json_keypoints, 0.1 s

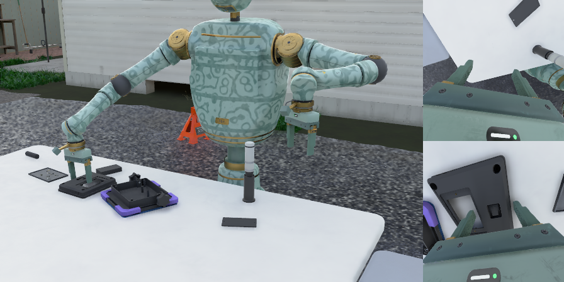R 460 -466 33, 0 7 -100, -8 -99 -7, 84. L 353 397 264, 0 -1 -100, -50 -87 0, 87. Base. Camera 1790 910 742, -83 -48 -29, -50 86 -1
{"right": {"points": [459.9, -474.7, 152.2, 464.8, -414.2, 36.3, 456.0, -517.5, 28.7]}, "left": {"points": [352.6, 397.7, 383.9, 326.1, 350.7, 264.2, 379.2, 443.1, 263.6]}, "base": [0.0, 0.0, 0.000]}

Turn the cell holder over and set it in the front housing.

{"right": {"points": [458.6, -474.7, 162.7, 463.7, -414.0, 47.0, 454.9, -517.4, 39.2]}, "base": [0.0, 0.1, 0.000]}
